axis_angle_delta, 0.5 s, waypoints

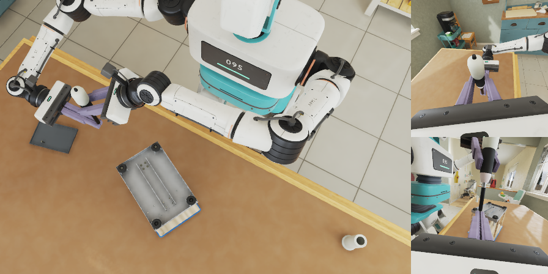R 428 -303 220, -9 99 -10, 100 9 0, 2. L 426 -294 354, 27 -75 -61, -94 -34 -1, 29. Base. Camera 624 176 1220, -30 -16 -94, -49 87 0

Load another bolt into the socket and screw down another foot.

right position: 0.1 0.1 0.6; rotation: 0.98 -0.19 0.11 0.6; gripper: 0.0
left position: 0.0 0.0 -0.3; rotation: 0.92 0.40 0.01 0.6; gripper: 0.0
